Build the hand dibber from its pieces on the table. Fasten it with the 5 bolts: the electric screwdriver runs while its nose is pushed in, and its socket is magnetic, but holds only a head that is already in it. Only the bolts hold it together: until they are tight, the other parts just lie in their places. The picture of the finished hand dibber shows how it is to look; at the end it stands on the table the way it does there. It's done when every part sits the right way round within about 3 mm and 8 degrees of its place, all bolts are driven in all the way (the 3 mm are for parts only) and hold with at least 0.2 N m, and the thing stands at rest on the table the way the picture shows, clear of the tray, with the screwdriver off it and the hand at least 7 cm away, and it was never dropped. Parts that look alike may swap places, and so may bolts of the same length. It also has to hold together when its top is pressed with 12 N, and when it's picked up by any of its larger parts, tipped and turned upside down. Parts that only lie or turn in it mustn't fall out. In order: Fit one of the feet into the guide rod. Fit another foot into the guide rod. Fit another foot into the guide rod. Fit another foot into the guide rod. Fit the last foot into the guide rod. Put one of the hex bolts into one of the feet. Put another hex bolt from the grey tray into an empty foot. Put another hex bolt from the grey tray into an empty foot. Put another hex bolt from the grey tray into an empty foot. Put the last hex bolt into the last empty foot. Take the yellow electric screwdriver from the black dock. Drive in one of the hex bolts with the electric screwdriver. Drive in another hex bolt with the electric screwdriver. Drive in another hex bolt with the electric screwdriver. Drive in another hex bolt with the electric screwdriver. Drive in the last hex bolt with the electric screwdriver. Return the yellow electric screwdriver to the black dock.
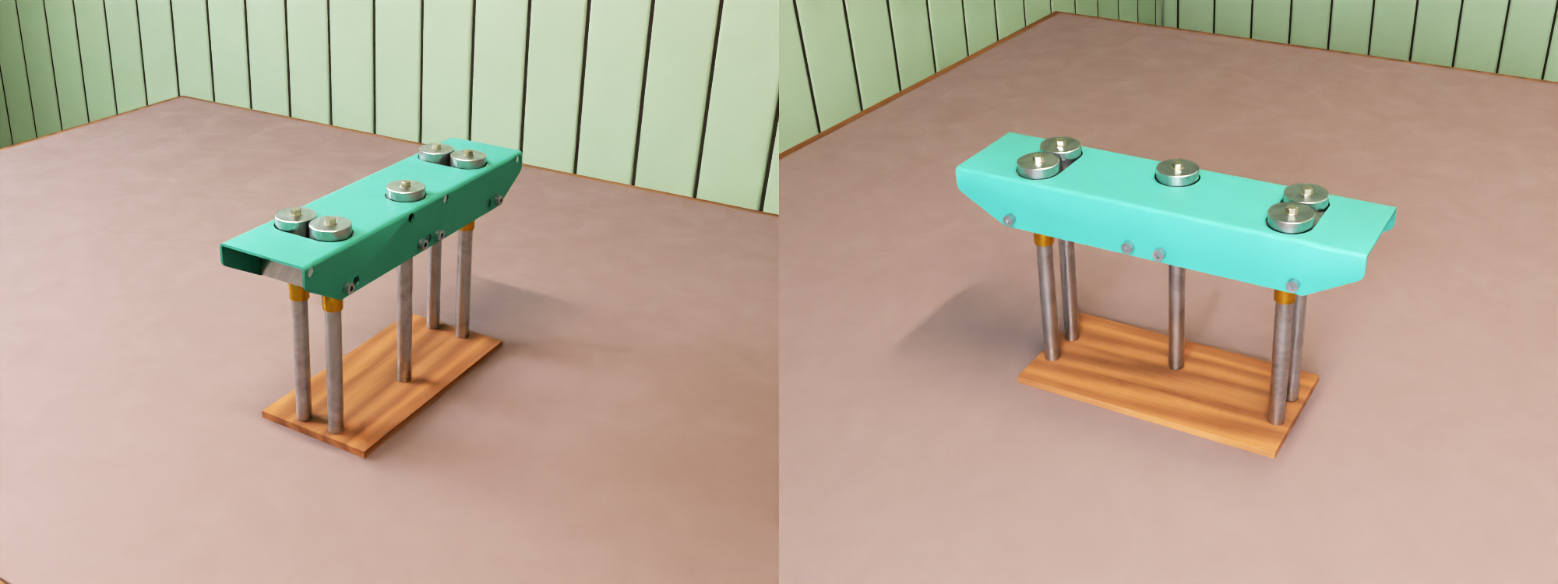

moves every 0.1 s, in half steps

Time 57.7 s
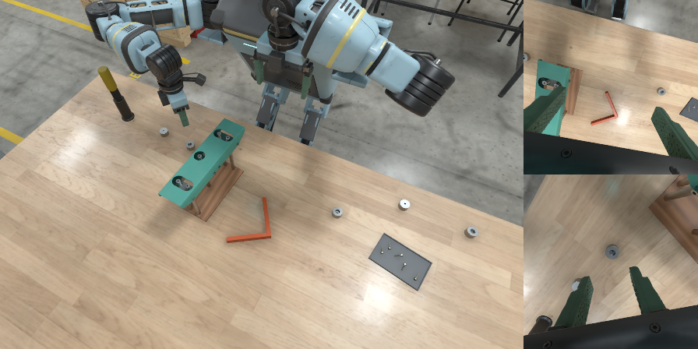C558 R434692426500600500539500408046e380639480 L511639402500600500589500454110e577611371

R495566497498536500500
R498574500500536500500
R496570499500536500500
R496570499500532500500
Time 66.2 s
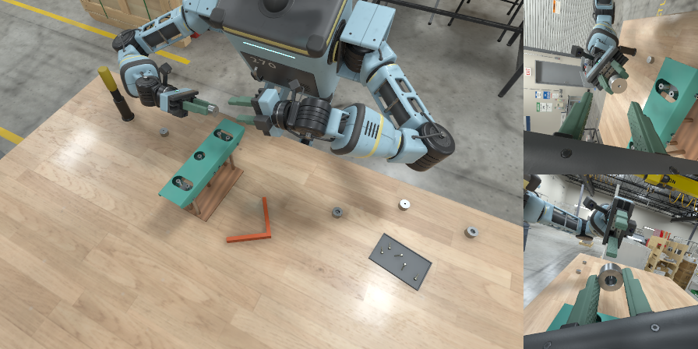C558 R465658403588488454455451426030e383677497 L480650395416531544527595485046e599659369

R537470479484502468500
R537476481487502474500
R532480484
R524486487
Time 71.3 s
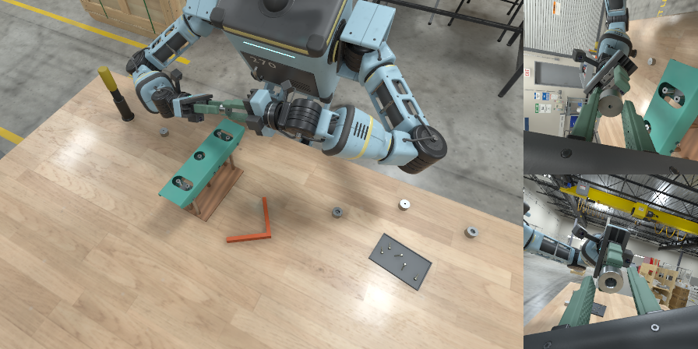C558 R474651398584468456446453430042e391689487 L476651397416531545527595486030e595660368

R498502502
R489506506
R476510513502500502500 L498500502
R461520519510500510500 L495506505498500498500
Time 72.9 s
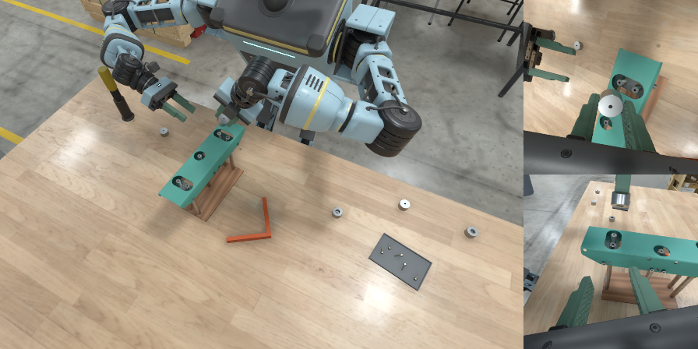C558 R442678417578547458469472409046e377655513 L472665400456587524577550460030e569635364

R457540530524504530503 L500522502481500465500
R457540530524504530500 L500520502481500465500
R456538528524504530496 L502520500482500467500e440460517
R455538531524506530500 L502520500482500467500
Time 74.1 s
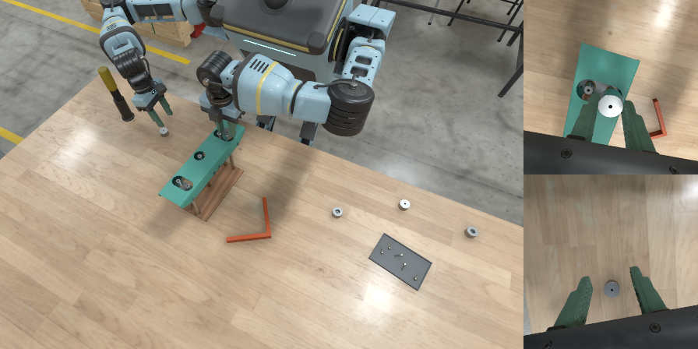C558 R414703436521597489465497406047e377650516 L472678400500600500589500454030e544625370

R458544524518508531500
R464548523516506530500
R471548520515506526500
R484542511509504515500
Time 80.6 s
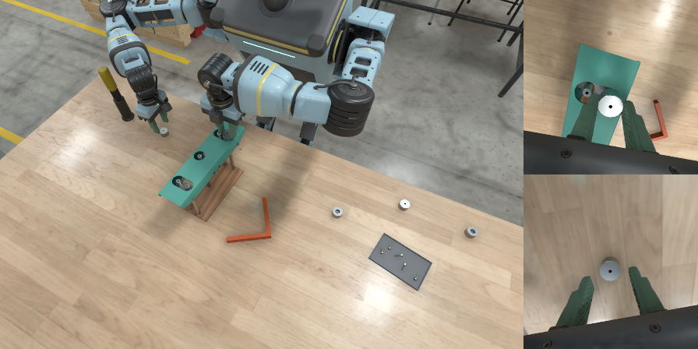C558 R407717441501600500461500408046e377653512 L473680400500600500589500454030e544625370

L500500500498500500500
L498498500494500503500
L498498500494500503500
L500500500496500503500
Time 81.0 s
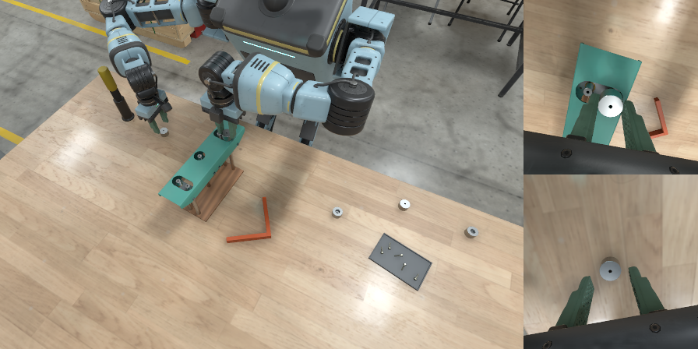C558 R407717441501600500461500408046e377653512 L472680400499600497589500454030e544624370

hold
L500502500
L500502500
L500504500
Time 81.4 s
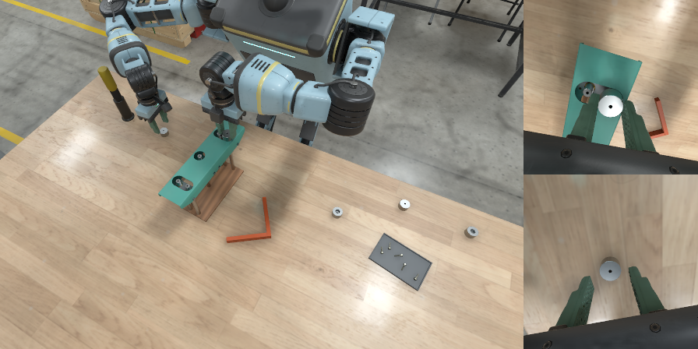C558 R407717441501600500461500408046e377653512 L472680400498600497589500454030e544624370

hold
hold
L500500500
L500502500
L500504500
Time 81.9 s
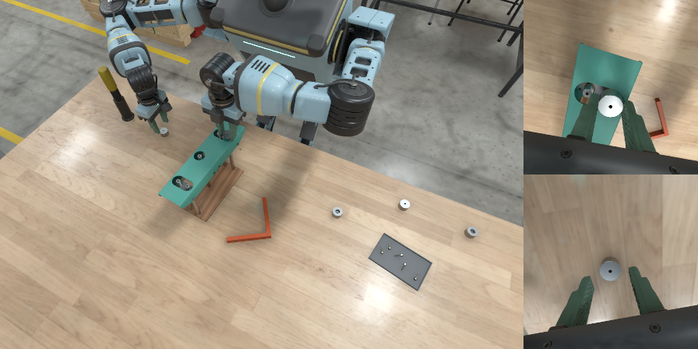C558 R407717441501600500461500408046e377653512 L473681400498600497589500454030e544625370

hold
L500502500
L500504500
L500504500
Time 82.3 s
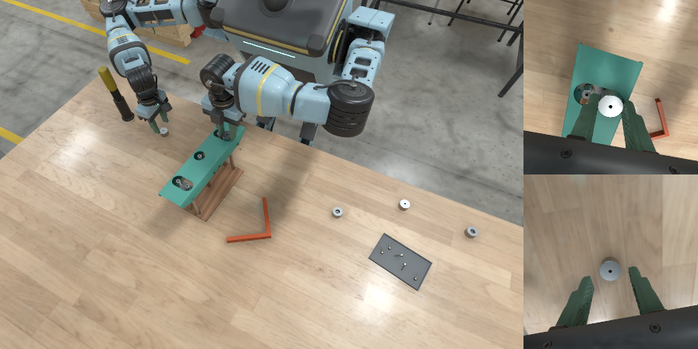C558 R407717441501600500461500408046e377653512 L472682400498600497589500454030e544625370

L500504500
L500506500
L500506500
L500504500
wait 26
R500502500
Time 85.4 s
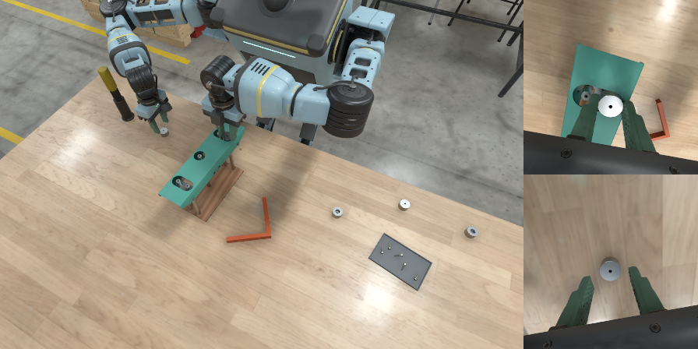C558 R407717441501600500461500408046e377653512 L472683400498600497589500454030e544626370

R500508500
R500516500
R500526502
R500530502
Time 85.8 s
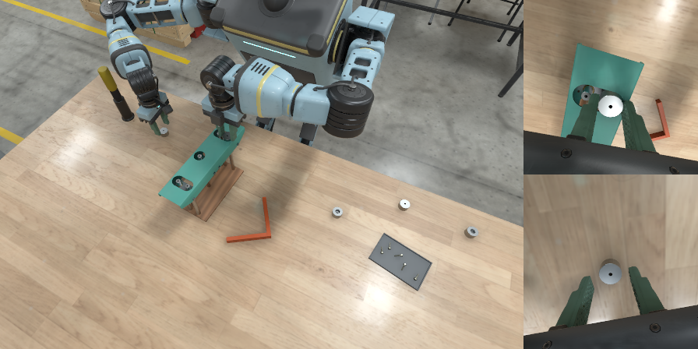C558 R407720441501600500461500408046e377654512 L472683400498600497589500454030e544626370

R500524502500500502500
R502514500
R502506500
hold
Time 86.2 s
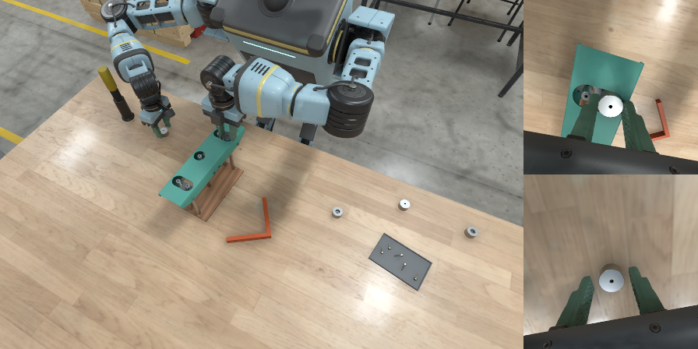C558 R407723441500600500461500408046e377655511 L472683400498600497589500454030e544626370

hold
R500500500500500500469
hold
hold
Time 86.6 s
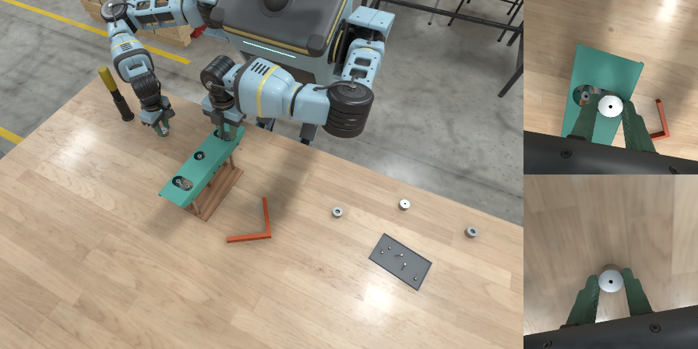C558 R407723441500600500461500408030e377655511 L472683400498600497589500454030e544626370

hold
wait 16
L500504500500500500515
L500504500500500500510
hold
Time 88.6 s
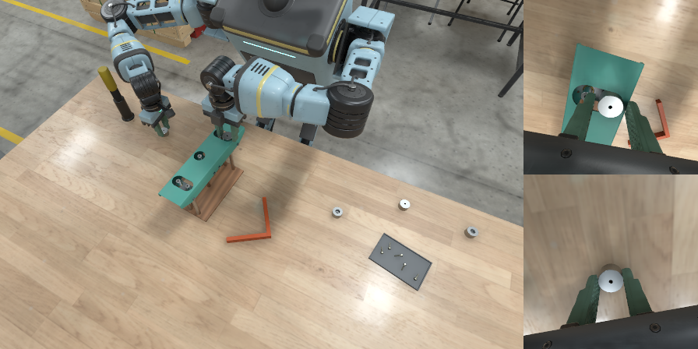C558 R407723441500600500461500408030e377655511 L473683400498600497589500454040e544626370

hold
R500498500 L500498502
R500488500 L502488500
R501474496 L506476497
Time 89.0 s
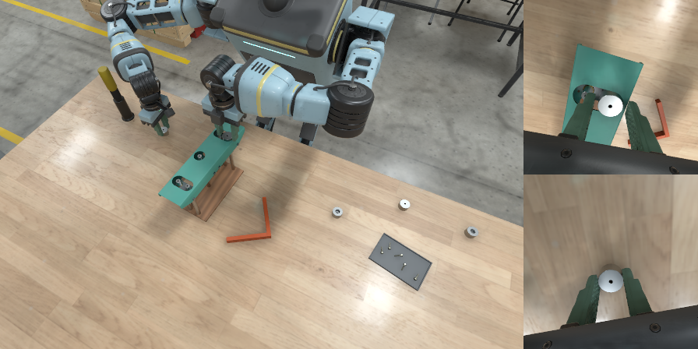C558 R407722441500600500461500408030e377655511 L473682400498600497589500454040e544626370

R511452484 L532480484500502500500
R525434469 L561492468500504500500
R539428450 L583508456502506500500e589506477
R552432439 L592518450502508498504
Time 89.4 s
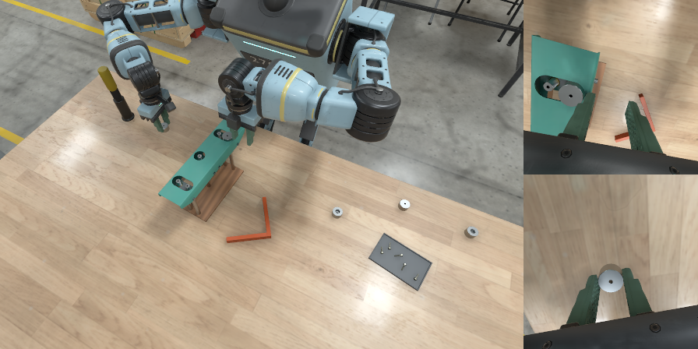C558 R413708433500600500461500408030e376653504 L486681393498600498587500451040e556625367

R557436434e507482405 L593522452500508498500
R559440432 L591526455500508498500
R556440429 L591528455502508498500
R555442427 L592530450502508500500
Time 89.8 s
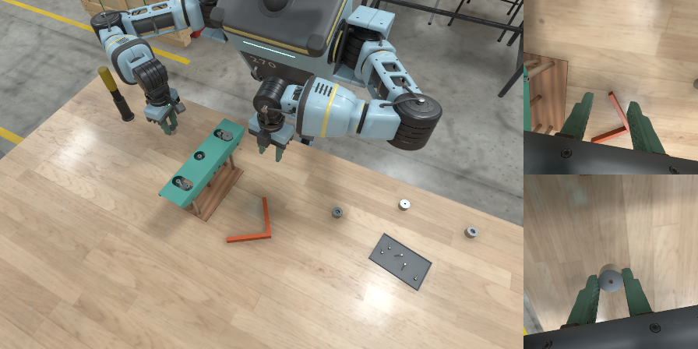C558 R425695418500600500461500408030e379649483 L506687383499600498584500445044e579631365

R555442427 L592532450502508500500e605524515
R557444426 L591536453500508498500
R557446424 L589538453500508498504
R555450425e552466417 L587538451500510498500
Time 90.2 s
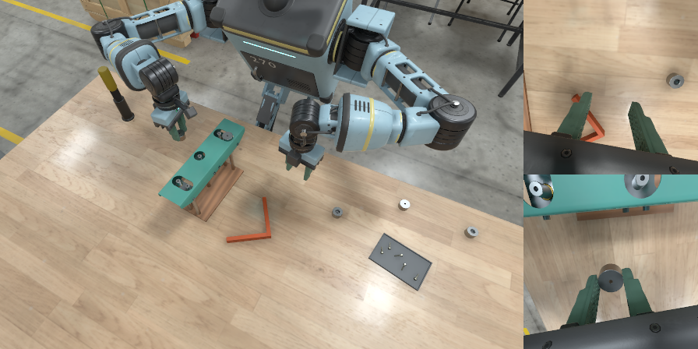C558 R438683402500600501461501408030e388644463 L526694373499600499580500440048e601637369

R559450422 L589540451502508498500
R563454423e563456425 L589540451502508500500
R560472430e561456436 L589548455500508500500
R552488439 L584552458500508500500e565524543
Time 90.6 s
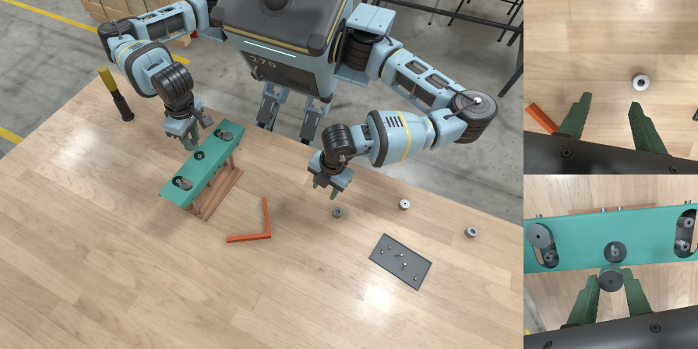C558 R450676387500600501461501408030e401634447 L545704362500600500576500435048e618642378

R530510464 L573558466500508498503
R509518484 L555558469500506498500
R498522498 L533552482500502498495
L513534492
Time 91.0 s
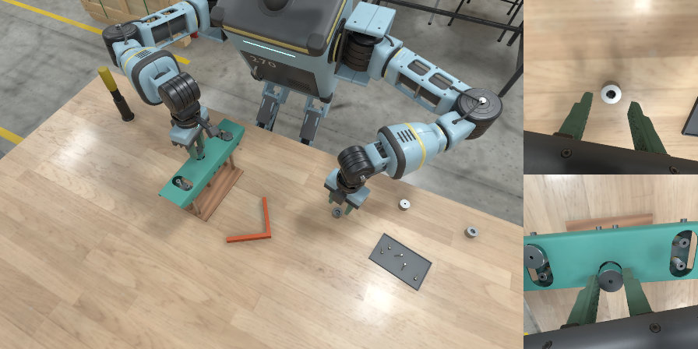C558 R453679383500600500461500408030e405635443 L555715357500600500574500433046e626646383

L502518500
L500506500500500500500
hold
hold
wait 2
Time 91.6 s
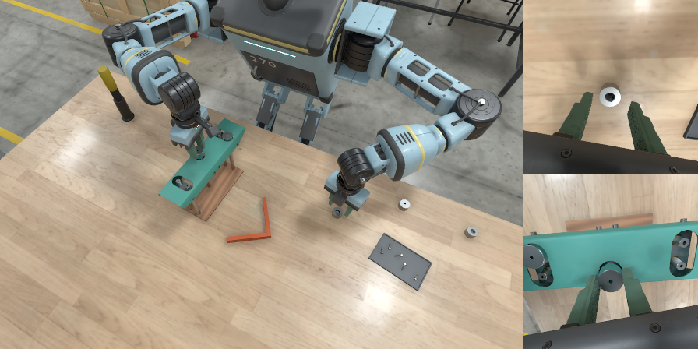C558 R453679383500600500461500408030e405635443 L555717357500600500574500433046e626646383

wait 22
R502502500
R502506500
R502508502
hold
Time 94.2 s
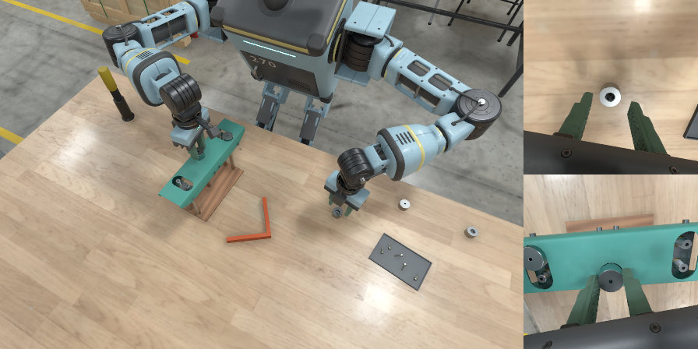C558 R453680384500600500461500408030e405635443 L555717357500600500574500433046e626646383

R500502500
R500502498
hold
hold
R500502500
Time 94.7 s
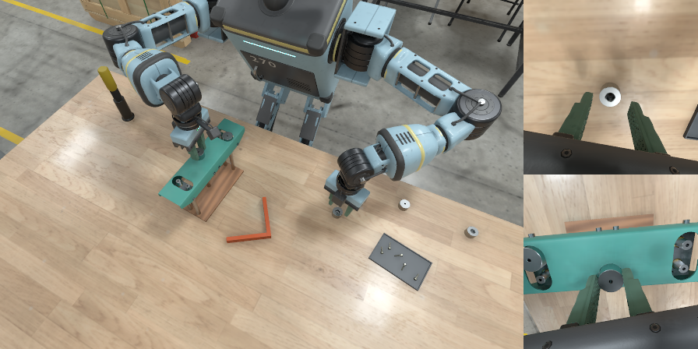C558 R453680383500600500461500408030e405636443 L555717357500600500574500433046e626646383

hold
R500504500
hold
hold
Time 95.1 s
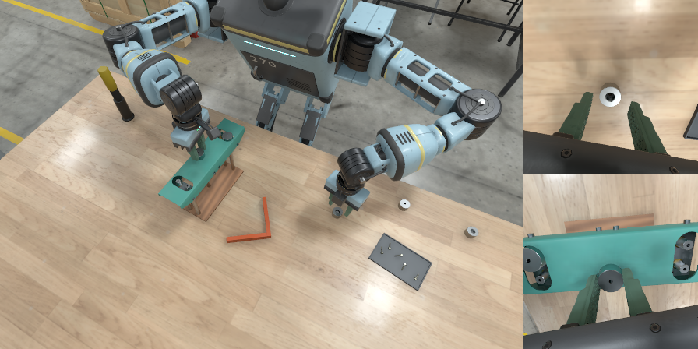C558 R453681383500600500461500408030e405636443 L555717357500600500574499433046e626646383

R500504500
R500504500
R500504500
R500504500
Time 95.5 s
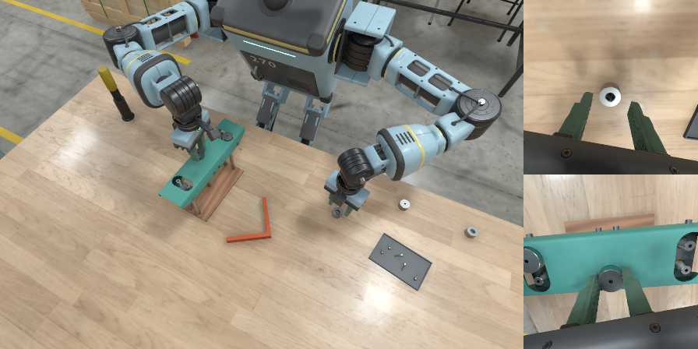C558 R453682383500600500461500408030e405636443 L555717357500600500574500433046e626646383

R500504500
R500504500
R500506500
R500506500
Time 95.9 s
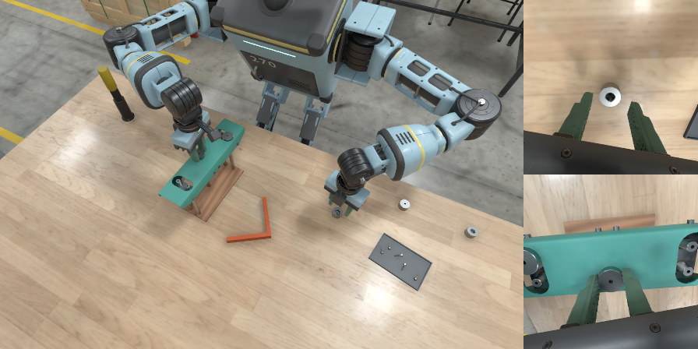C558 R453683383500600500461500408030e405637443 L555717357500600500574500433046e626646383

hold
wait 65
L500502500
L498508498
L498518498
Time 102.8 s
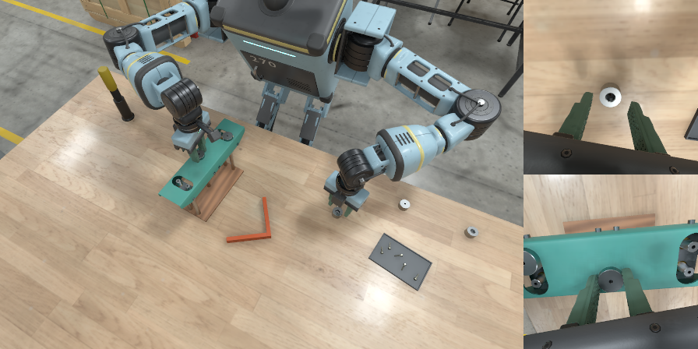C558 R453683383500600500461500408030e405637443 L555718357500600500574500433046e625647383

L498526500
L500528502
L502522500
L502512500
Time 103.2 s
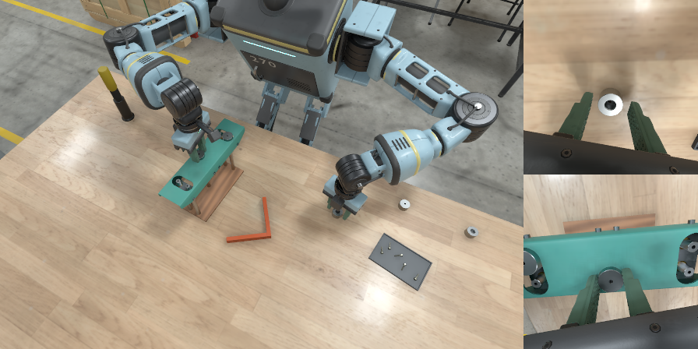C558 R453683383500600500461500408030e405637443 L555723357501600500574500433046e625648382

L500504500
hold
L500500500500500500469
hold
hold
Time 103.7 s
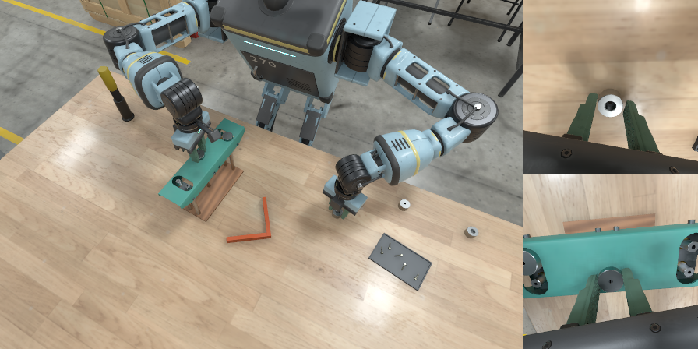C558 R453683383500600500461500408030e405637443 L555723357500600500574500433031e624648382

hold
hold
hold
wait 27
R500502500500500500514
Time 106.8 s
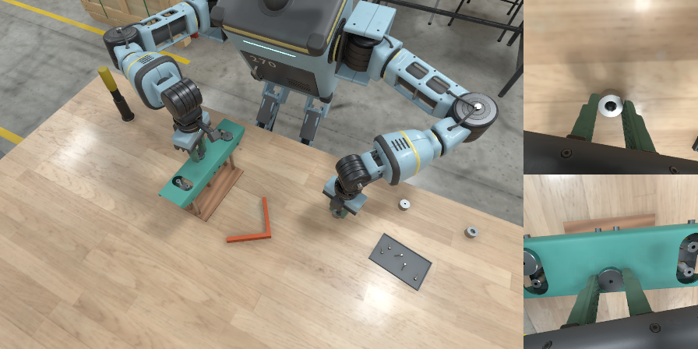C558 R453683383500600500461500408031e405637443 L555723357500600500574500433030e625648382

R500502500500500500510
hold
R500492500 L500492500
R500478500 L500482500
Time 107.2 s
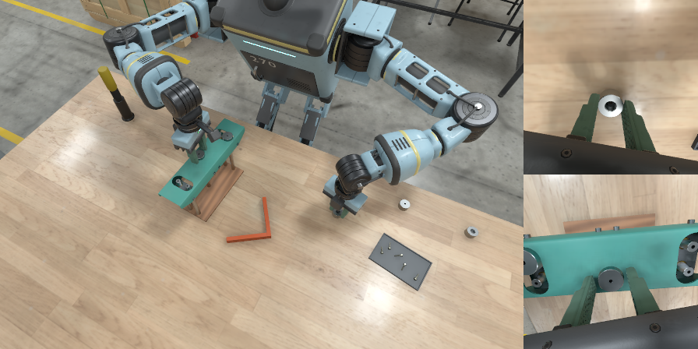C558 R453682383500600500461500408040e405637443 L555722357500600500574500433030e625648382

R499468504497500493500 L487462506501502506500
R498468511490502481500 L468442516506502513500
R495472515484502470500 L448436526512500522500
R495476519484502466500 L433440533515500528500e497484496
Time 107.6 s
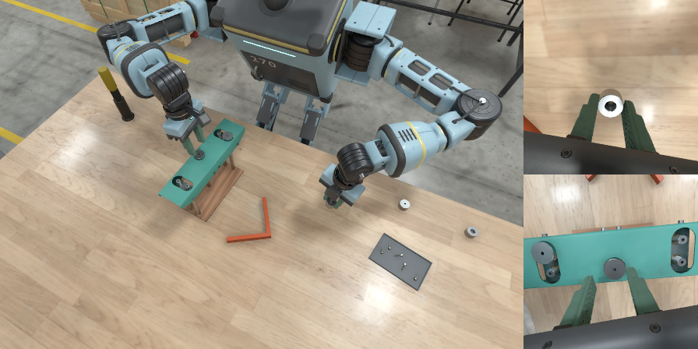C558 R452676386515599492460499408040e399637448 L547711361489599506573512433030e625646383

R496478521483502464500 L426446538516500532500
R496478523483502464504 L422448539518500533500
R494478523483502464500 L420448539518500533500
R494480521481502465500 L419448537518500533500
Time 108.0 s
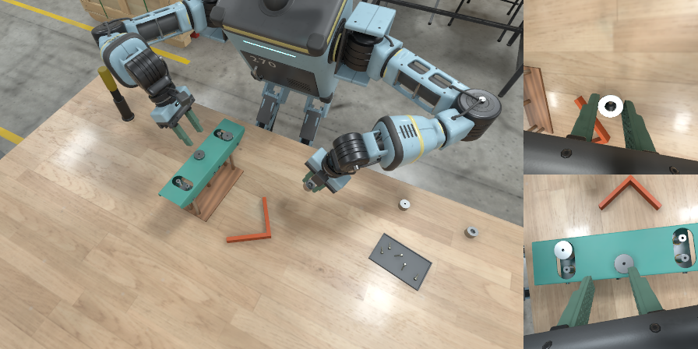C558 R452671391540589479458498409044e389644461 L530699369466592518567537435030e623644381

R492482524481502463500 L420448539519500535500
R493482526483500463500 L423450543519500535500e486498490
R493482526483500464500 L423450545516500534500
R492482524483502464500 L423450543516500534500
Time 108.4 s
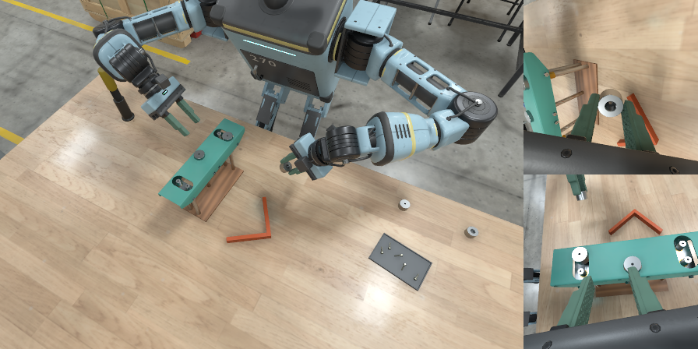C558 R450667396561572468456497410044e382651476 L513688378444578529554561442030e620644379

R491484526483502464504 L423452543518500533500
R491482526483500463500 L424450539519500535500e474508482
R491482528483500463500e488534567 L423450537519500535500
R489482528485500464500 L425448536516500534500
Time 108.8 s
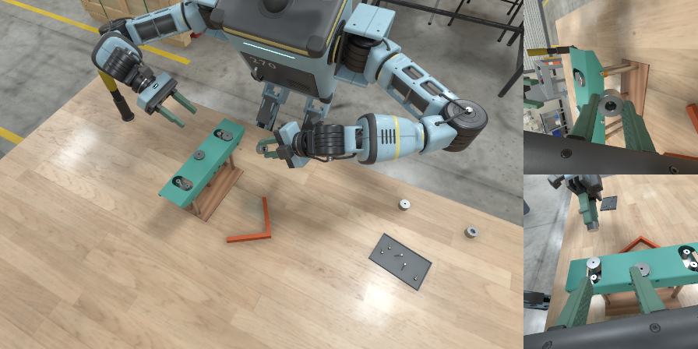C558 R448663402577549459455497411048e379660490 L496678387427557538537579451030e614646375

R489476527483500464500 L424446539516500534500
R491482528483500463500 L423454543518500533500
R491480528483500463500 L421452543519500535500
R489480528485500464503 L423448543517500536500
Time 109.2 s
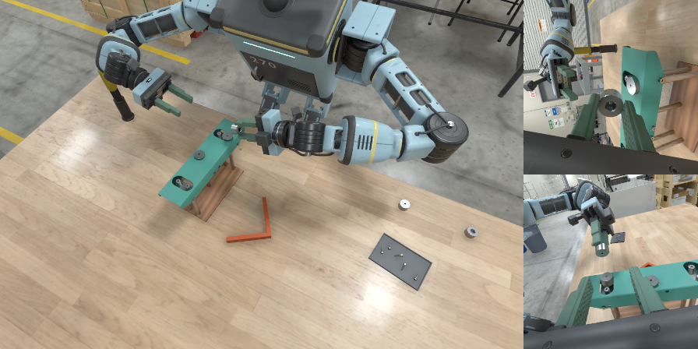C558 R446658408587521455454499411048e379666504 L480667396416532545515591462030e604652370

R493478530486500466500 L424448539516498534500
R502478530486500468500 L424450539518498533500
R512482518490500478495 L426456538516500532500e429546489
R520490500 L429462536513500526500
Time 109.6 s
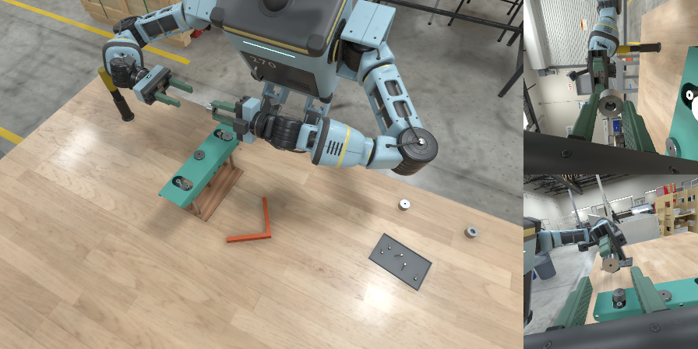C558 R446654413588501453453500412046e381671512 L463657404412507547493596473030e590661367

R521496492 L442474529510500519500
R511500494500500498500 L461490519
L480496512
L493498505
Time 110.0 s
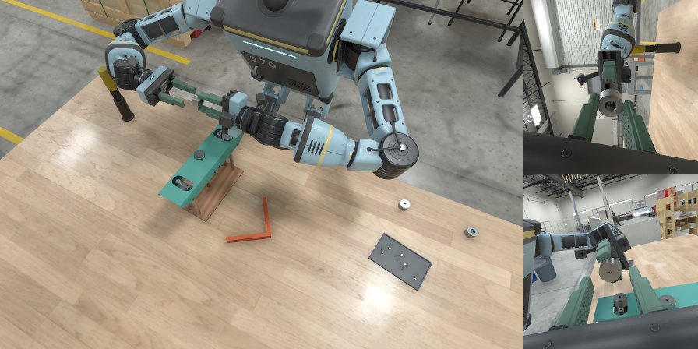C558 R449654411588499453453500412046e381672510 L456654408412500547488596477030e579664366

hold
hold
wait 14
R502500500
R508500499
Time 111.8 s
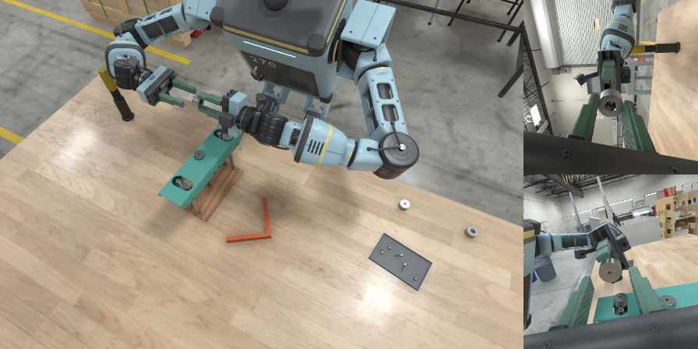C558 R449654411588500453453500412046e381672510 L456654408412500547488596477030e579663366

R517500495
R522502490
R522502490500500502500
R517500493
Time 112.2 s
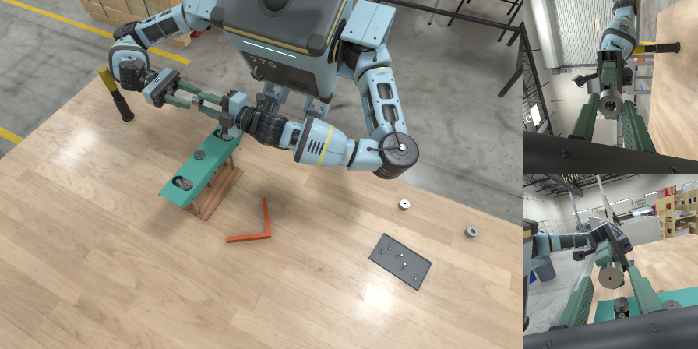C558 R453654409588500453453500412046e381673507 L456654408412500547488596477030e579663366

R509500496
hold
hold
R500500500500500500469
hold
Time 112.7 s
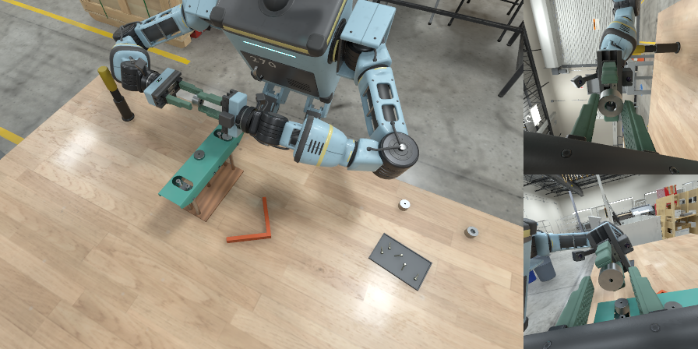C558 R454654409588500453453500412045e381673506 L456654408412500547488596477030e579663366

hold
hold
hold
hold
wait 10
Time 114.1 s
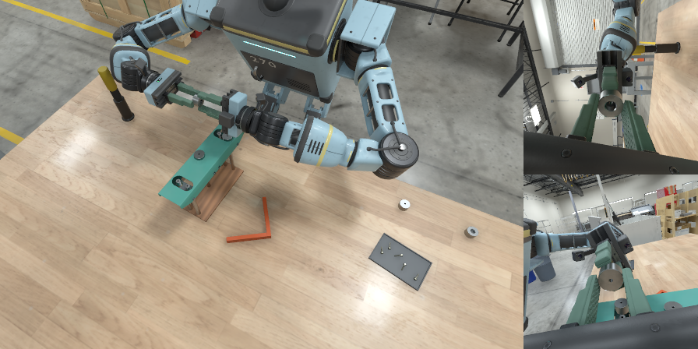C558 R454654409588500453453500412030e381673506 L456654408412500547488596477030e579664366

L500500500500500500514
L500500500500500500512
hold
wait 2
L507500497
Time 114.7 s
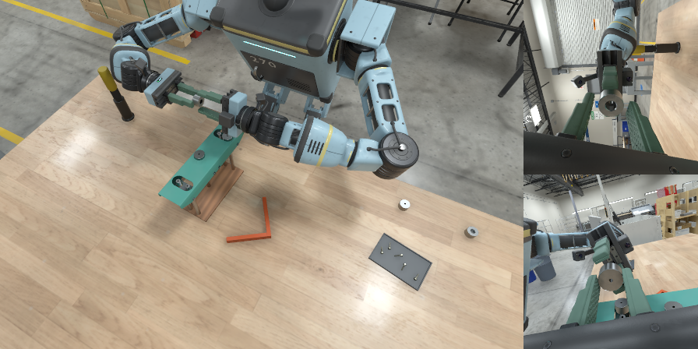C558 R454654409589500454454500411030e381673506 L456654408412500547488596477042e579664366

L521500490
R499500492500500502500 L543504480497500496500
R496502480503500506500 L564510472493500493500
R496508470508500513500 L583518466488500490500e589488518
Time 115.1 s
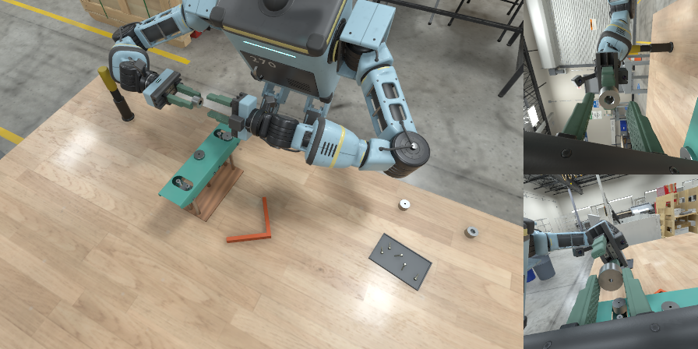C558 R453655407588502453453500411030e381673504 L464655404412503546490596474042e589664367

R495512464512500522500 L595524464485500486500
R493514463516500530500 L599528463483502483500
R491516461519502535500 L599530463482502481500
R491518461519502535500 L599530463480502481500e587468541
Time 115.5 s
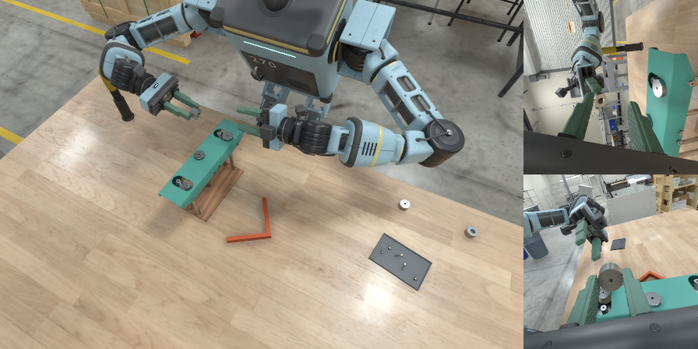C558 R452658399586525455454500411030e379665494 L485661396413519545501593463042e610660374

R491516461517500536500e500450443 L599530465480504481500
R491514461519500535500 L600528467482504481500
R491512461519500535500 L600528467482504481500
R491514461519500535500 L601530465482504481500
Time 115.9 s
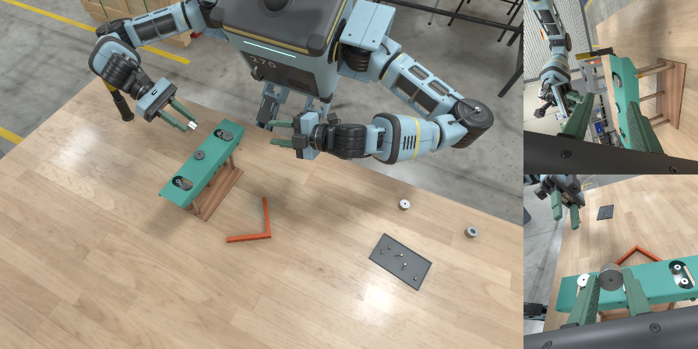C558 R450661391576552461454500411030e380655481 L507667389418537543513586450042e626653384

R489512461517500536500 L603530463482504481504
R489512461517502536500 L603532463482504481500
R489512461519502535500 L603532464482506481497
R489510461519500535500 L601530465482506479500
